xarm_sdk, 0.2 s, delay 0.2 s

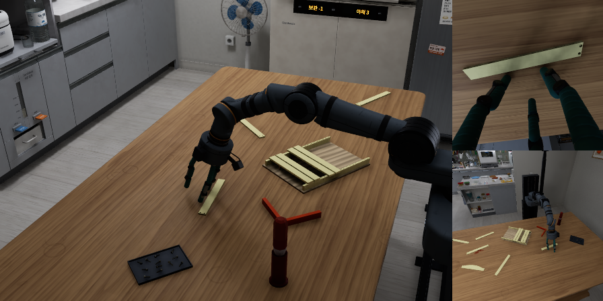R 824 -37 22, 34 3 -94, -56 81 -17, 66. Base. Camera 182 1202 945, 35 -80 -49, -92 -39 -2
arm.set_servo_cartesian([824.0, -37.2, 22.1, -169.7, 17.1, -142.5])
arm.set_gripper_position(439)
base.move(0.0, 0.0, 0.0)

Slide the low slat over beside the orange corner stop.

arm.set_servo_cartesian([822.0, -37.1, 22.0, -169.6, 17.2, -142.5])
